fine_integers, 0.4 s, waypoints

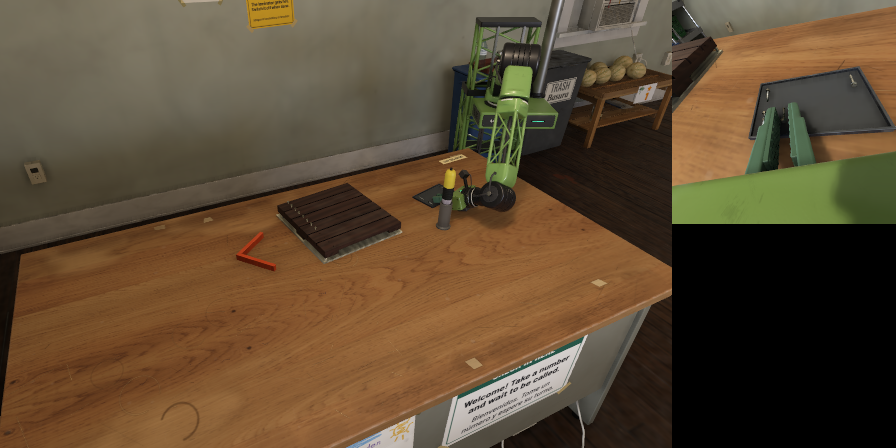R 841 -425 12, -60 -70 -39, -76 65 0, 13. Base. Camera 2298 -717 876, -83 -4 -56, -4 100 -1
84131,-42549,1160,8420,-18274,5641,1327,0,0,0

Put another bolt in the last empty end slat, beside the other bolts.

84042,-42502,1110,8422,-18286,5628,33,-1,1,-1
